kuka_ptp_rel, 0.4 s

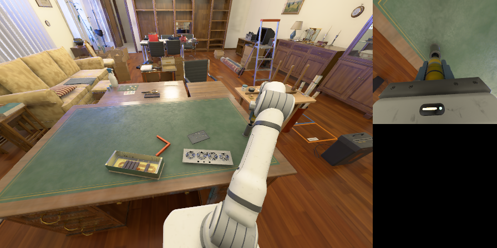R joints 36 49 61 0 71 -8, 616 -404 165, 0 1 -100, 47 88 1, 33. Torso joints 430. Base. Camera 7 140 709, 74 -9 -66, -12 -99 0

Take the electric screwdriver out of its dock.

PTP_REL {A1 0.03, A2 -1.70, A3 -4.22, A4 -0.02, A5 5.93, A6 0.03}
GRIP(0.0)
